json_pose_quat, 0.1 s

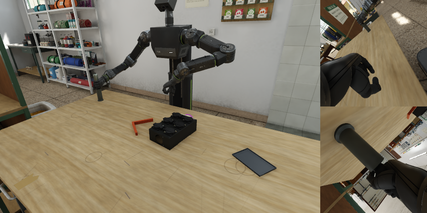R 556 -415 121, 81 -57 -14, 54 82 -21, 0, tips 29 54 86, 17 31 58, 5 27 61, -7 23 59, -18 23 58. L 394 205 117, 0 0 -100, -35 94 0, 5, tips 15 -27 90, 15 -52 92, 6 -37 62, -8 -34 55, -18 -33 50. Base. Camera 1373 861 577, -73 -55 -42, -58 81 -5
{"right": {"position": [0.556, -0.415, 0.121], "rotation": [0.602, 0.150, 0.739, -0.263], "gripper": 0.000, "thumb": [0.029, 0.054, 0.086], "index": [0.017, 0.031, 0.058], "middle": [0.005, 0.027, 0.061], "ring": [-0.007, 0.023, 0.059], "little": [-0.018, 0.023, 0.058]}, "left": {"position": [0.394, 0.205, 0.117], "rotation": [0.001, 0.180, -0.984, 0.000], "gripper": 0.005, "thumb": [0.015, -0.027, 0.090], "index": [0.015, -0.052, 0.092], "middle": [0.006, -0.037, 0.062], "ring": [-0.008, -0.034, 0.055], "little": [-0.018, -0.033, 0.050]}, "base": [0.000, 0.000, 0.000]}

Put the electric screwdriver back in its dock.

{"right": {"position": [0.556, -0.414, 0.115], "rotation": [0.600, 0.150, 0.741, -0.262], "thumb": [0.029, 0.055, 0.085], "index": [0.017, 0.037, 0.047], "middle": [0.004, 0.039, 0.049], "ring": [-0.009, 0.037, 0.045], "little": [-0.018, 0.034, 0.037]}, "left": {"rotation": [0.001, 0.180, -0.984, 0.001], "middle": [0.006, -0.037, 0.063]}}
